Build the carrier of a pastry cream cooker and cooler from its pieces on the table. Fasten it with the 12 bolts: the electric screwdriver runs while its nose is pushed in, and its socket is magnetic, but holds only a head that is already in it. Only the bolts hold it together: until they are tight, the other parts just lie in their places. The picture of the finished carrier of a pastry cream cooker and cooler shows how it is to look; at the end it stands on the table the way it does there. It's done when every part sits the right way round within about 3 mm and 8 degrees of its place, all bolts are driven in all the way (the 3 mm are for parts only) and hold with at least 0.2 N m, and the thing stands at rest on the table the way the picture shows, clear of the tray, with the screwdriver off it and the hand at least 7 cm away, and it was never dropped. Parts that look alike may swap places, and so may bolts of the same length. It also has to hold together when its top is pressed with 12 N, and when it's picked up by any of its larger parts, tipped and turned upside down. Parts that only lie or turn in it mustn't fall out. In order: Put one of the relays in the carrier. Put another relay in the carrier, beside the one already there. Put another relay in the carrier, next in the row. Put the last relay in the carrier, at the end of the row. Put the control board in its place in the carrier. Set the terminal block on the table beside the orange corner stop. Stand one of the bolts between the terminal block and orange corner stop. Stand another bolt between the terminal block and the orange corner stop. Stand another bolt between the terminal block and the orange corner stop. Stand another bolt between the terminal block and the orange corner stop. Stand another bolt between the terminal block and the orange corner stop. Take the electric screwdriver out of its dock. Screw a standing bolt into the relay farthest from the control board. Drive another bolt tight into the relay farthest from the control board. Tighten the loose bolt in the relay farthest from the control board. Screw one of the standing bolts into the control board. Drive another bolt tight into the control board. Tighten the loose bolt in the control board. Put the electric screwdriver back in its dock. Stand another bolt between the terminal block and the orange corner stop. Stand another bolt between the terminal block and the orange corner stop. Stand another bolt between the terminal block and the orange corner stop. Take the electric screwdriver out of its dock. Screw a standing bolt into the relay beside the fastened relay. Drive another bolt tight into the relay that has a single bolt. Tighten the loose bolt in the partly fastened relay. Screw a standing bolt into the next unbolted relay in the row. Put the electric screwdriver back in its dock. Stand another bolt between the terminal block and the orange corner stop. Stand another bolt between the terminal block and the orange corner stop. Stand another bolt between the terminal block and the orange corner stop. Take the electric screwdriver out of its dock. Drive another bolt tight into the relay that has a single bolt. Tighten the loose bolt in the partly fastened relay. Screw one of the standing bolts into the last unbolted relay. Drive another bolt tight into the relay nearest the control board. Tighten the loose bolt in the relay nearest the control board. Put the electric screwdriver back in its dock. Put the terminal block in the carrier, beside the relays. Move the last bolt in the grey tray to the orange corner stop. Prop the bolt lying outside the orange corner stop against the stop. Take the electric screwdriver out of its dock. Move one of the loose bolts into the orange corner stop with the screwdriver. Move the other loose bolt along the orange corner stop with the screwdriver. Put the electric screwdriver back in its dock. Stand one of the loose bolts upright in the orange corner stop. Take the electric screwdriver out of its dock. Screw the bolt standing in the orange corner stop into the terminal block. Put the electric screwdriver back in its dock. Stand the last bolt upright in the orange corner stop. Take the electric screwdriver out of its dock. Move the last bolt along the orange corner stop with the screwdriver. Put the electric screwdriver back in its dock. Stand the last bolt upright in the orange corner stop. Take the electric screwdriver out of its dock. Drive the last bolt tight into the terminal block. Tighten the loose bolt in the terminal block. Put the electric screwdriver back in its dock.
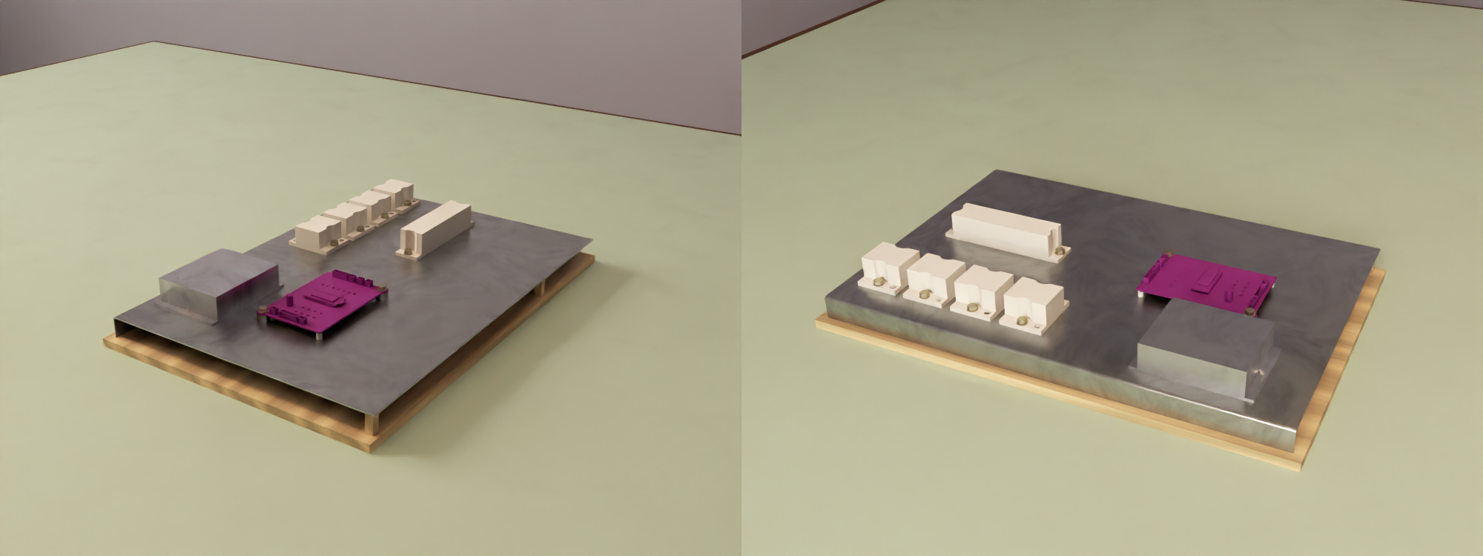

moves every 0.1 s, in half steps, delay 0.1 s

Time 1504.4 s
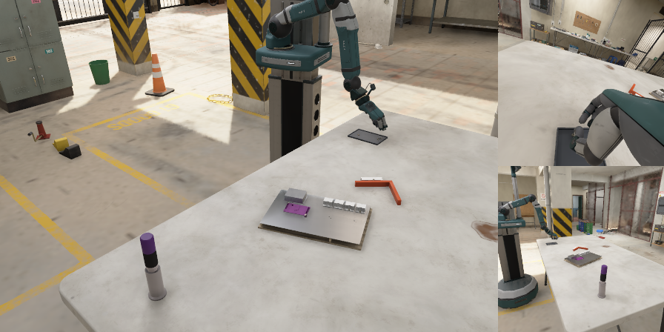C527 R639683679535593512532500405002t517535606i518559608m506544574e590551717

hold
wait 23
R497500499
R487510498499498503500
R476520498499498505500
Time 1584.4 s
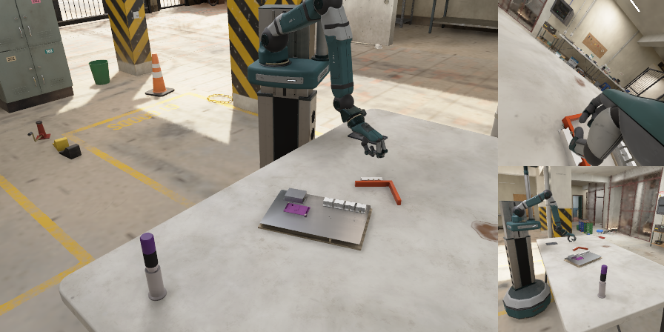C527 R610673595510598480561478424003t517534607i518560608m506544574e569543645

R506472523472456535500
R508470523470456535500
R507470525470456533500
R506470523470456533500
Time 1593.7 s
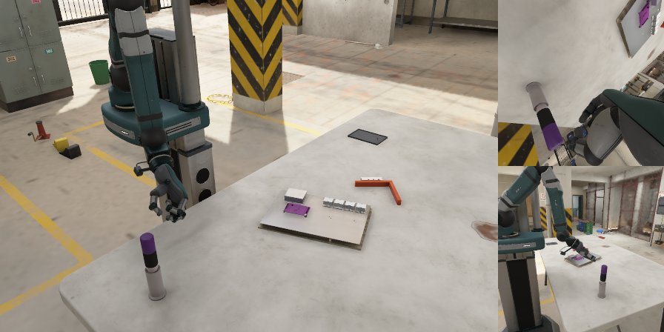C527 R442645470478531407583556499004t517533607i518561608m506544574e423524536

Rt500462516i498535510m498522532
Rt497441505i498555502m497561539
Rt497444492i502549496m498575525
Rt496464486i504530492m500568503
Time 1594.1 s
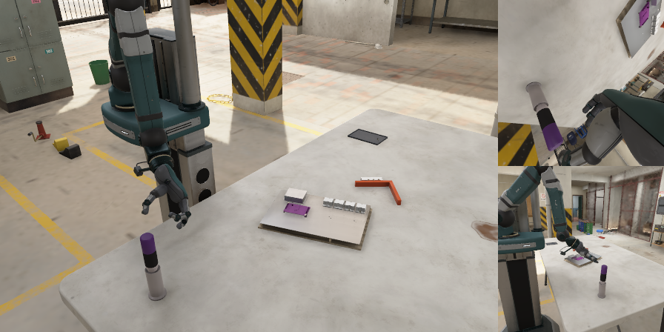C527 R442645470478531407583556499086t516490621i516604617m504578613e423524536

Rt500484489i503517492
Ri503509495
Rt502497496
hold
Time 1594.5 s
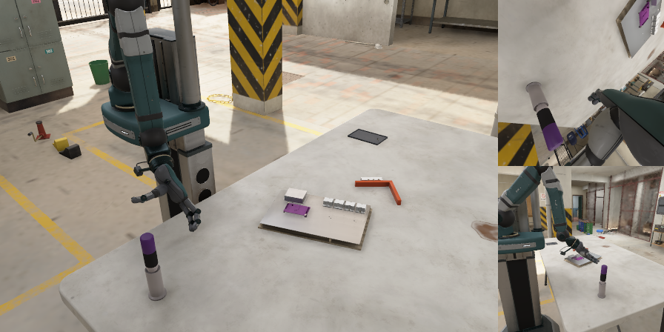C527 R442645470478531407583556499096t515464606i520630607m504630609e423524536

hold
hold
R494508492498500501500
R488518482497500505500
R484526471496498508500
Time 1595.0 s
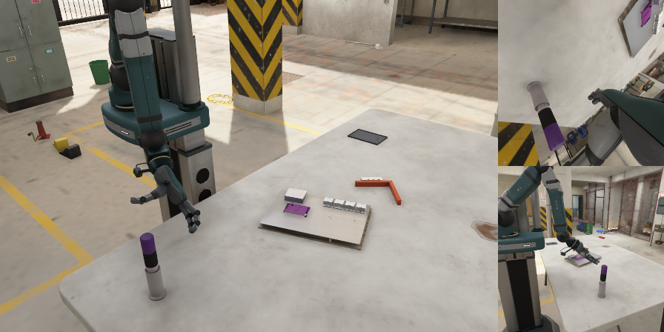C527 R441646469478530407582557499096t515464606i521630607m504630608e423525535

R483528470495498509500
R486524473495498509500
R489518480
R494510489498500504500
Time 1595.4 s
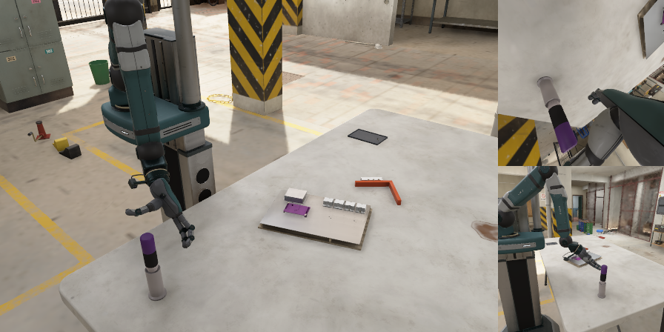C527 R438652462477525406579562498096t515464606i521630607m504630608e422531529

R497504497
hold
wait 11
R497502493500502500500
R487508472500504500500
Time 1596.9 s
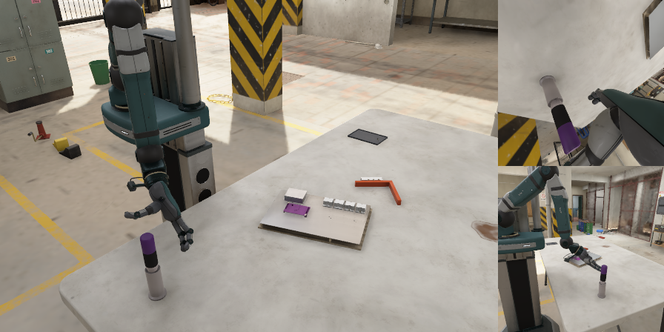C527 R437653461477524406578563498096t515464606i521630607m504630608e422532528

R481514454500508500500
R479516442502508499500
R479514442502508499500
R481512451500506500500
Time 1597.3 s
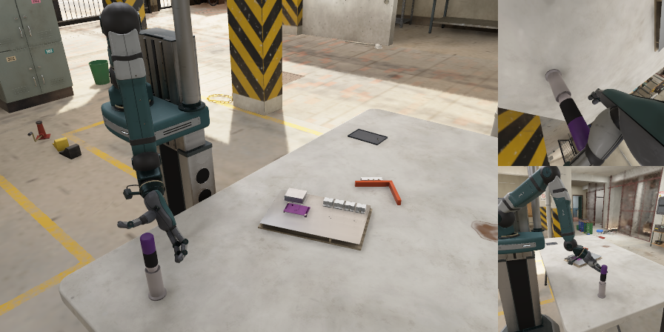C527 R433656451472525407578563493096t515464606i521630607m504630608e420537523

R485510463500504500500
R489508473500504500500
R492504481
R493504485500502500500
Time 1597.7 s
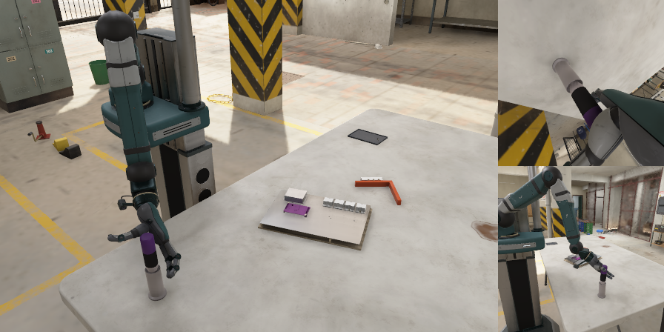C527 R430658443469525408577563491096t515464606i521630607m504630608e418540520

R493504488
R497502493
hold
hold
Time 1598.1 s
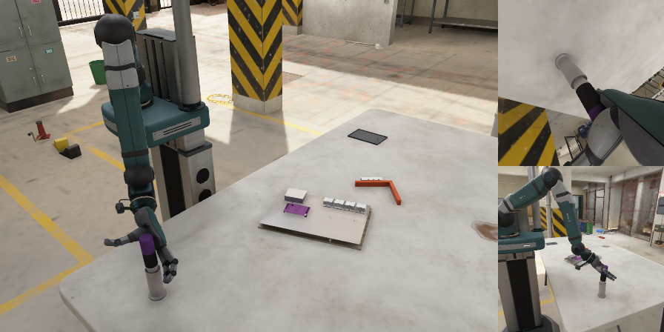C527 R429658441468525409577563490096t515464606i521630607m504630608e418541519

hold
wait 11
Rt504503503i501497501
Rt530522512i501485505m500492503
Rt557556508i502466504m500478506
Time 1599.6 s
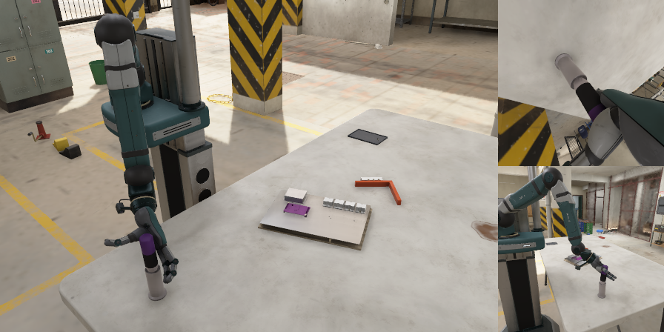C527 R429658441468525409577563490096t518465607i521628608m504630608e418541520

Rt561589490i502459499m500468504
Rt529606467i501467493m500465501
Rt500582465m500479500
Rt485546479i500493496m500485498
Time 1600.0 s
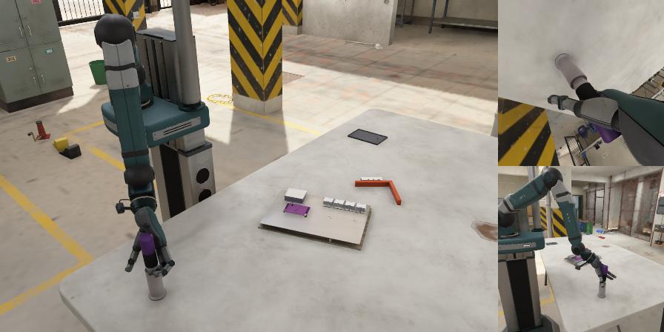C527 R429658441468525409577563490012t584562596i523584607m504594613e418541520

Rt491518489
Rt484519491
Rt481519492
Rt479520493
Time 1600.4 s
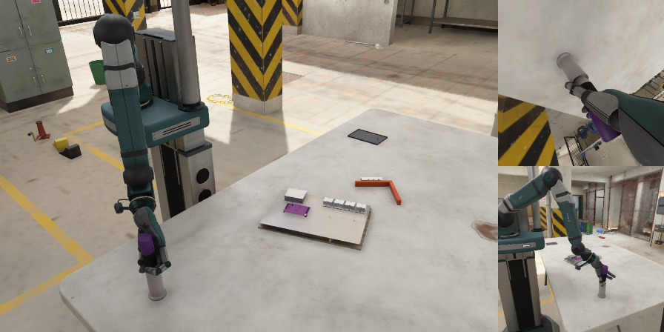C527 R429658441469524408576564491000t581579586i523581605m504584611e417541519

Rt476520493
R501502502507504497500t475521492
R501504502516506497500t473522492
R500504503522506498500t471523490i501499500
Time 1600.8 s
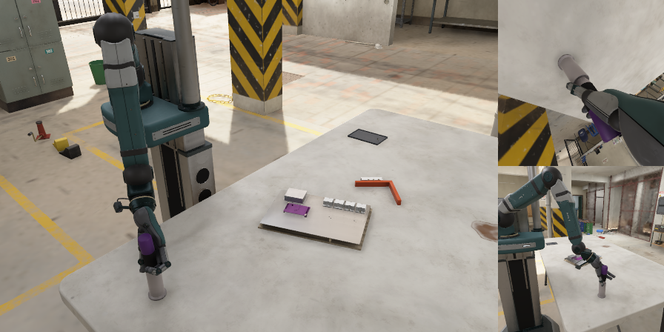C527 R428659441469528409575566494000t577581587i523581605m504584611e417540520

R502502506522506498500t470523489
R505500506522506498500t470523488
R508502509524506498500t469522487
R510502510519504498500t467521486
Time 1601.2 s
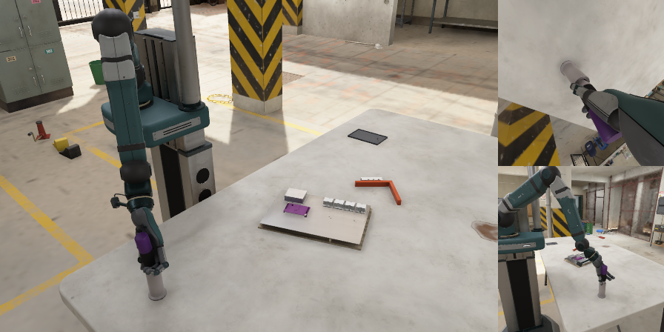C527 R427659441467538414573568502000t572587585i523581605m504584611e416538521

Rt472519488m500493497
R516500507506504495500t488511494i501500500m501486492
R519502508506504495500t492507496m501486492
R519504508509504495500t493506497m500487491
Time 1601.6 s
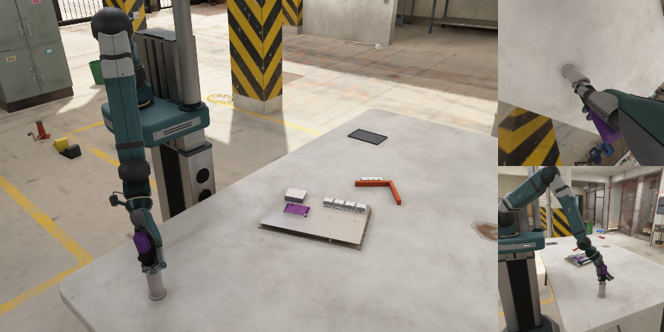C527 R426660441465542416573569504000t572589582i522581605m505575606e416538522

R519504505509504495500m500489490
R519504505507502497500m500490490
R517504505506502498500m500492489
R511506501506502498500m500493489
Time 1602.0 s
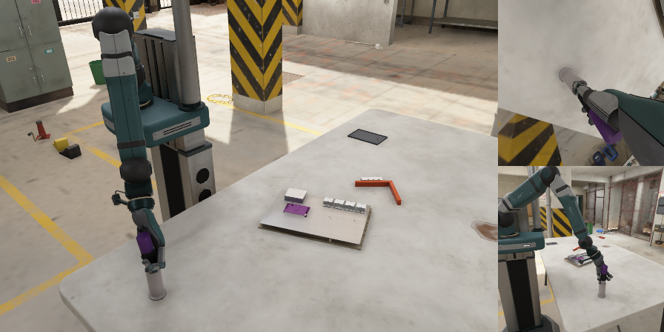C527 R428661442464547419573567507000t571590581i523581605m505560593e417538522

R509506498506504498500m500493489
R506506498m500493488
R504504499500504497500m500494488
R502504499500504497500i499495496m500496492
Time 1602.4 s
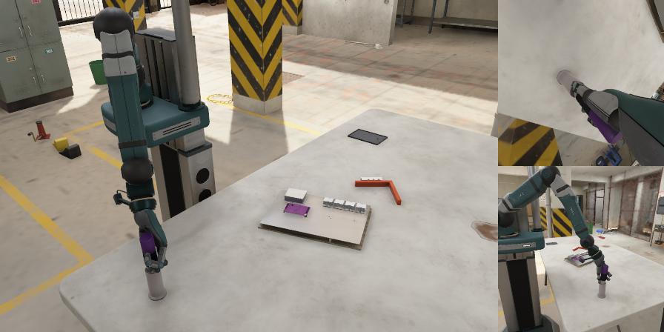C527 R429662442464550421574567509000t573589582i524581605m505552580e417538522

Ri499493495m500500499
R500502500i499492495m500500498
Ri500493496m500499497
Ri500492496m500499496
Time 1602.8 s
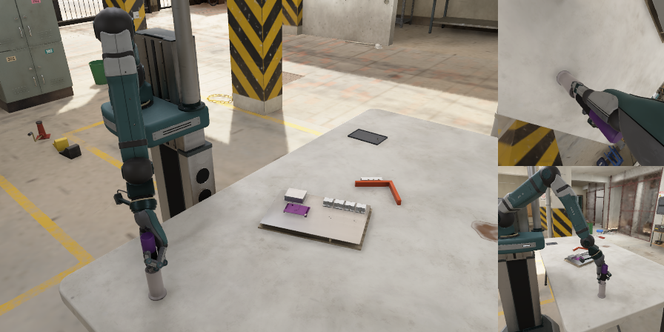C527 R429662442464551422574567509000t573588582i522572599m505551578e417538522

Ri500492495m500499496
Ri500493495m500499495
hold
Ri500496496m500499495
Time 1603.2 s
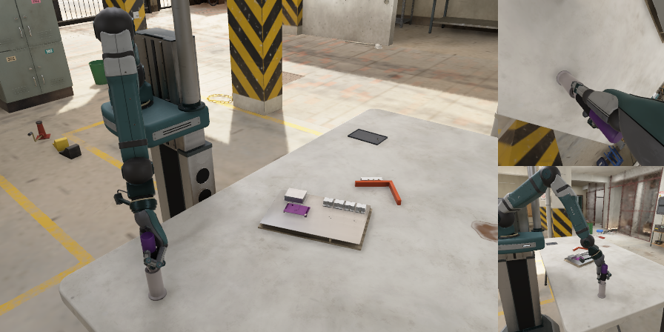C527 R429662442464551422574567509000t573588582i523564594m505549577e417538522

Ri500496496m500499495
Ri500496496
Ri500496496m500499495
R500498500i500496496
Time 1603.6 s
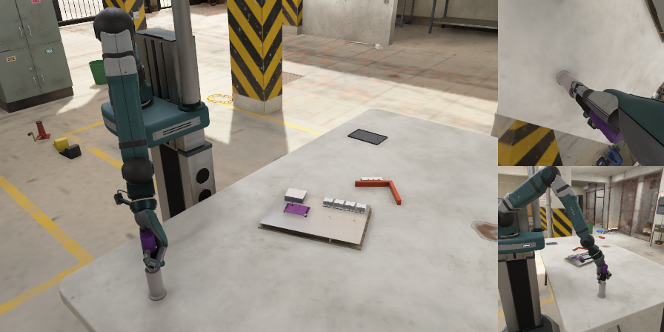C527 R429662442464551422574567509000t573588582i523562591m505548576e417538522

R498492501i500496496m500499495
R500484503i500496496
R498476501m500499495
R498470501i500496496m500499495
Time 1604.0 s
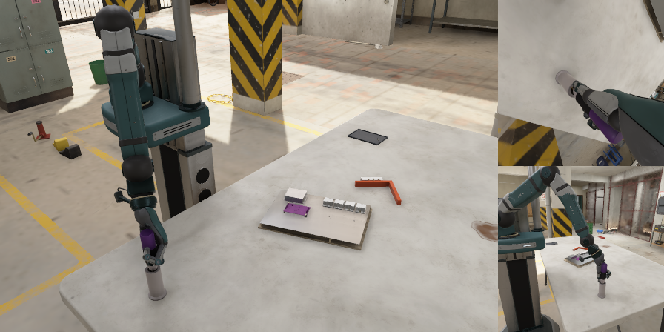C527 R429660443464550422574567508000t572591580i523560590m505547576e417537523

R500468500m500499495
R502460499i500497496m500499495
R500454500i500497496m500500494
R500450500m500500494
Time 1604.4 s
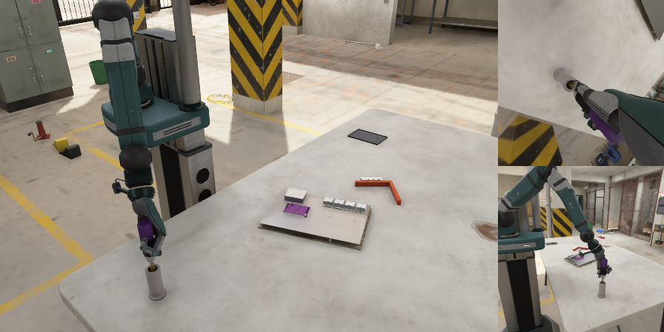C527 R429652442463550421574566508000t572591579i523559589m505546575e416532526

R501450502i500497496
R503452500m500500494
R502452499
R500456500i500497496
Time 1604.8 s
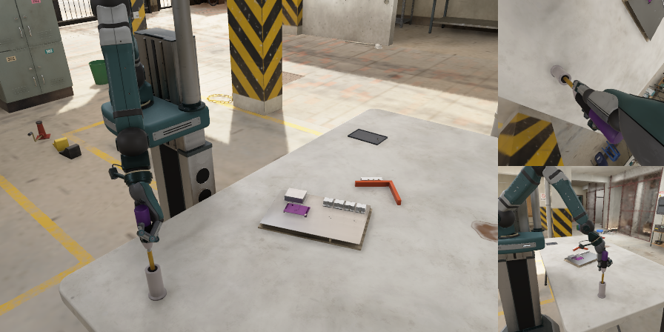C527 R429640442463550422574566508000t572591579i523559588m505546574e414524533

R500464500m500500494
R501478502
hold
hold
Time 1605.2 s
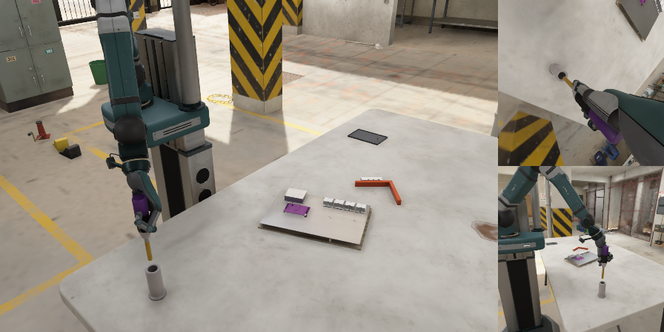C527 R429635442463550422574566508000t573591579i523559588m505546574e414522536

Rm500500494
hold
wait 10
R513500494502498499500
R533502484502496499500
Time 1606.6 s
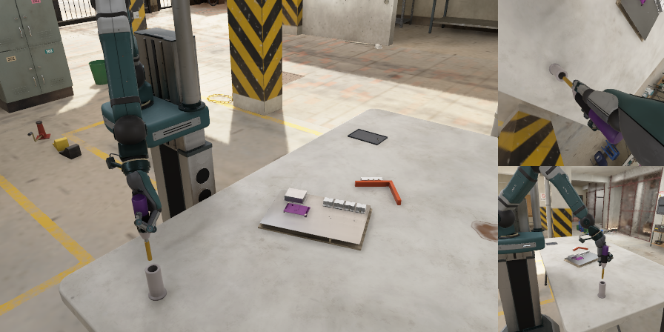C527 R430636442464550421574566508000t573591579i523559588m505545574e414522535

R557502475500492500500
R575502472499488498500
R585500472499488498500
R591498473500488497500
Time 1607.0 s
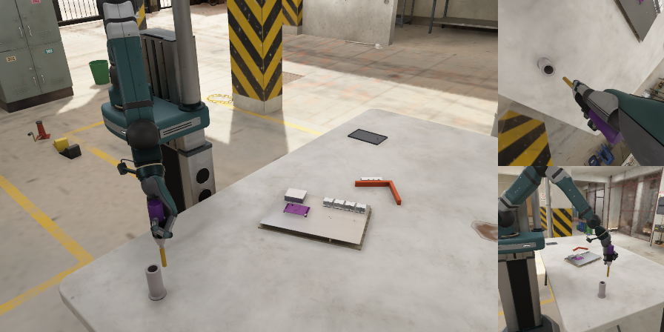C527 R442636436469550419574566512000t573591579i523559588m505545574e418526532

R594498473500488497500
R596498476499486498500
R596498479499486498500
R595498480500488497500i499497496
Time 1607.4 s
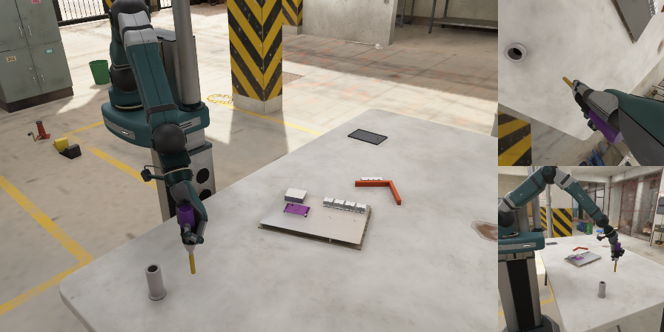C527 R462636430477549416573566518000t573591579i523559588m505545574e426532529

R592500480500490497500
R590506481499490498500
R587516486499490498500i501497496m500500494
R579526490499490498500
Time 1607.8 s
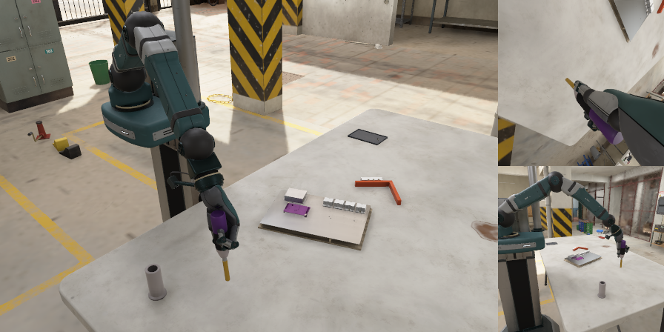C527 R481638424483549415572565523000t570593579i521557587m505545574e434541526

R562528494499492498500
R546522499i501497496m500500494
R528514503502496499500
R514504504
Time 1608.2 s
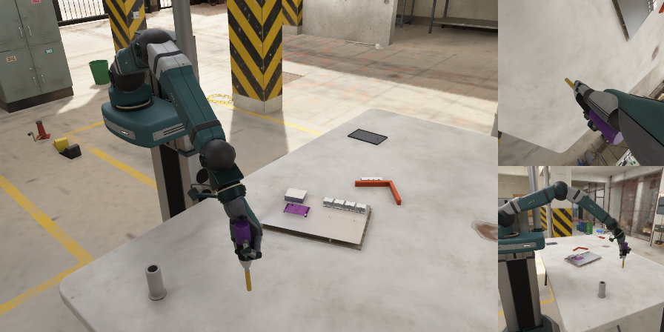C527 R493643422488549414571565527000t570593579i521556587m505544574e441553523

R505500503i501497496
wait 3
Rm500500494
hold
R504498502 B497500504
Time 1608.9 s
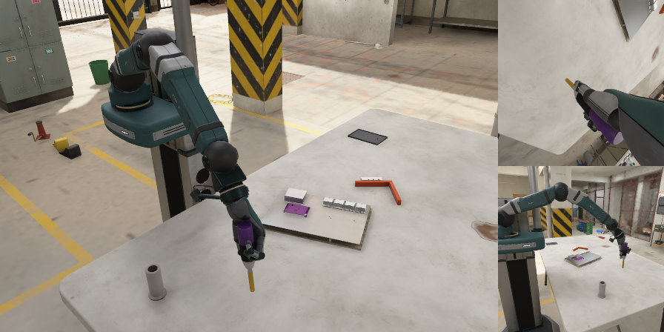C527 R494644423488549414571565527000t570593579i522556587m505544574e441553523

R513498507500498500500i501497495 B489500512
R533498519500494500500 B478500523
R549496530500492500500 B468499534
R555496533500492500500 B459498544
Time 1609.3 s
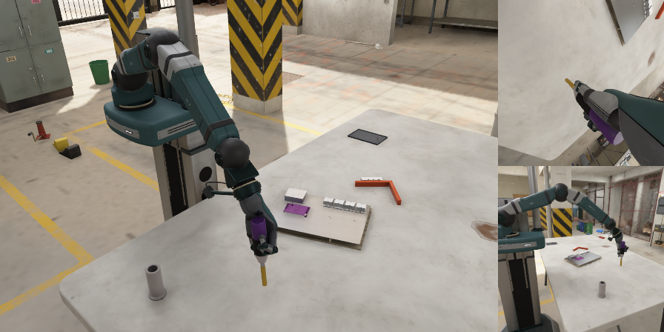C527 R511644433495549413569565532000t570593579i522556587m505544573e454553533

R554496535502492499500 B452498551
R545496533502492499500 B445497557
R539498535500492500500 B440496564
R533498532500494500500 B436496568
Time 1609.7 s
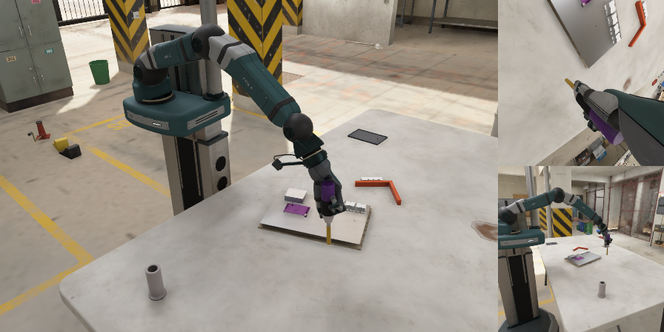C527 R562644476514549414560565547000t570593579i522556587m505544573e484555562

R525496526502496499500 B433496569
R515496520502496499500 B432496570
R507498514 B433496571
B436496568
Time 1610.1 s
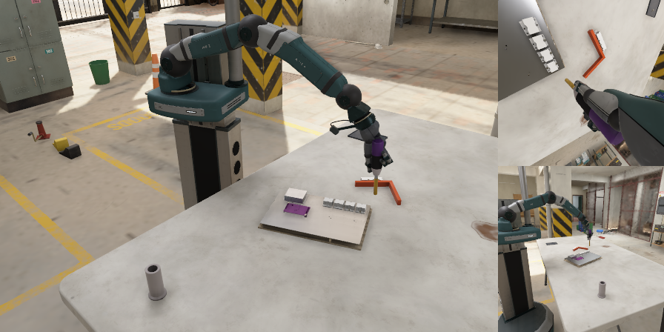C527 R607644539535549420547565560000t570593579i522556587m505544573e511556603

R496496499 B440496564
R487496486502502500500 B445497557
R483496476502504500500 B452497549
R479498466502506500500 B460498542
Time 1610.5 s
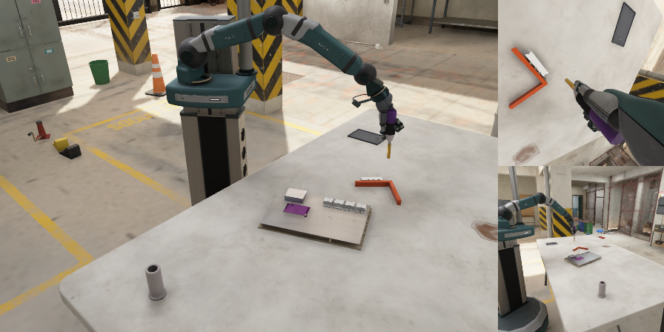C527 R630644589547549427537565567000t570593579i522556587m505544573e522555631

R478498459502506500500 B469498532
R475498450502506500500 B480499520
R472498442502508502500 B490499509
R473498439502508500500
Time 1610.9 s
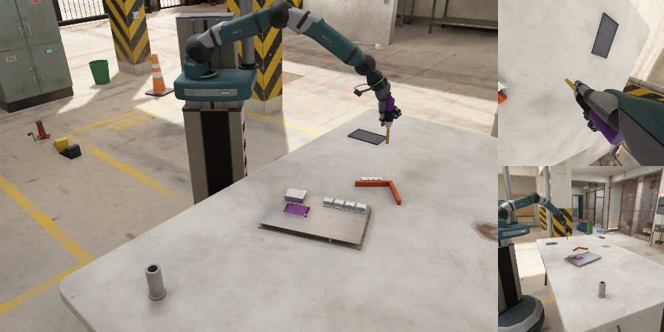C527 R635644613551548429533565568000t570593579i522556587m505544573e527554649

R479498454502508500500
R488498478
R494498492
hold
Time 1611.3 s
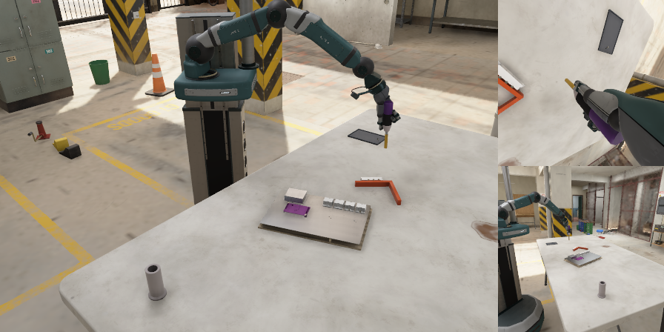C527 R631644604547549427537565567000t570593579i522556587m505544573e525553646

R498498498
R498498500
R498498500
R498498500502500500500
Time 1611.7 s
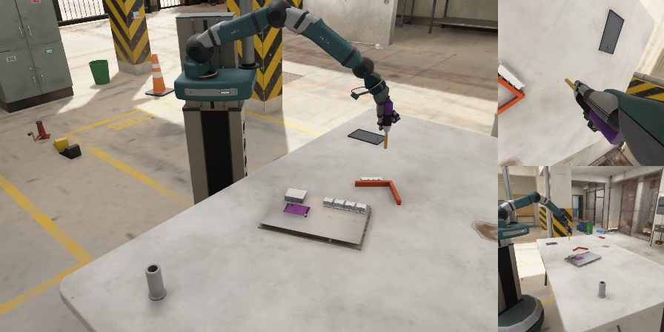C527 R631644603547549427537565567000t570593579i522556587m505544573e525553645

hold
hold
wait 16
R492502488500502502500
R483510470500504502500
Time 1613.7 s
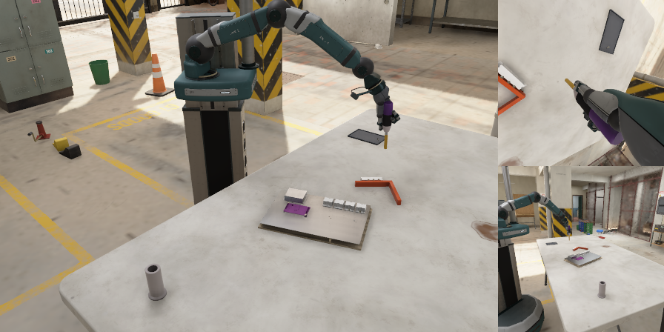C527 R630644603547549426537565567000t570593579i522556587m505544573e525553645

R473518449500506504500
R464522435500508504500
R462522431500510504500
R462524429502510506500
